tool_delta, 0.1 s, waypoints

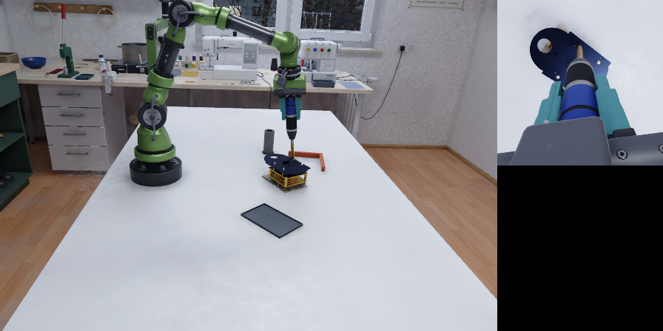R 148 343 1176, 13 99 8, 98 -12 -16, 35. Camera 571, 2 41 91, 100 -4 0

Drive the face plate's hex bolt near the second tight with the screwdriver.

R510509495506494500465
